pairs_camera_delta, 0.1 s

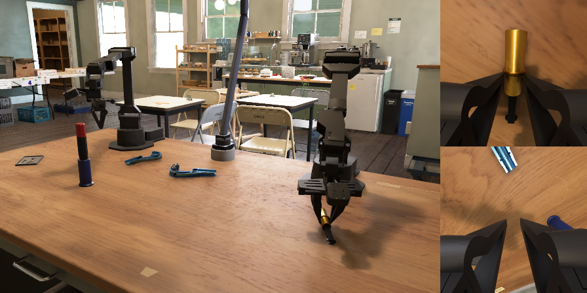R -444 -78 1350, -1 97 25, 43 23 -87, 19. L 270 188 938, 1 94 35, 100 3 -9, 24. Camera 450, 0 -96 -26

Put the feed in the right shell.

R: position x=+0 y=+0 z=+0 grip=-1 | L: position x=+1 y=-1 z=+1 rotation rx=+0.5 ry=+0.1 rz=-0.1 grip=-10
